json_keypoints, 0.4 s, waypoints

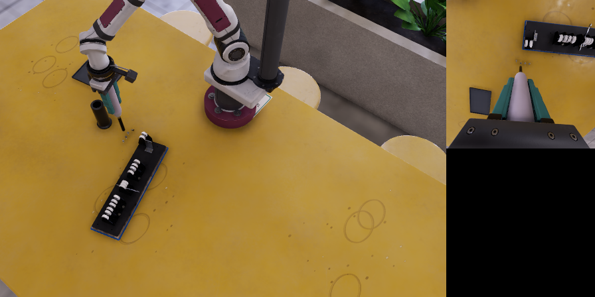R 289 -200 909, 0 -2 -100, 95 30 -1, 29. Camera 673 495 1875, -41 -32 -85, -62 79 0
{"arm": {"points": [288.9, -198.2, 1029.4, 265.1, -207.7, 909.6, 312.2, -192.9, 909.3]}}

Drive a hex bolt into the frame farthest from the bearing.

{"arm": {"points": [286.5, -193.9, 1027.4, 277.1, -199.1, 907.5, 296.2, -193.1, 907.4]}}
